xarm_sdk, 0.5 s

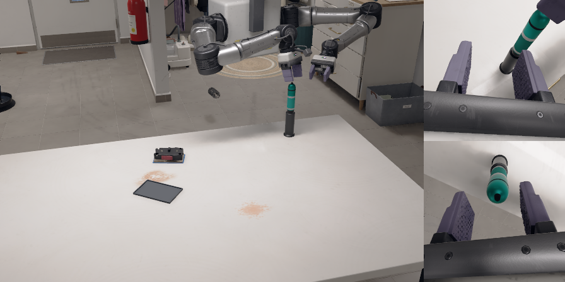R 479 -54 266, 25 10 -96, 37 -93 0, 56. L 474 78 244, 55 -76 -35, -81 -59 0, 50. Base. Camera 1982 -1190 948, -79 40 -46, 46 89 -2
right.set_servo_cartesian([479.1, -54.5, 265.6, -179.8, -15.8, 22.0])
right.set_gripper_position(505)
left.set_servo_cartesian([474.2, 78.5, 243.7, -179.8, -69.6, -54.2])
left.set_gripper_position(455)
base.move(0.0, 0.0, 0.0)

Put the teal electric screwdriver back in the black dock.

right.set_servo_cartesian([479.2, -54.6, 279.9, -179.8, -15.7, 21.9])
left.set_servo_cartesian([473.9, 78.6, 243.6, -179.9, -69.6, -54.1])
base.move(0.2, 0.0, 0.0)
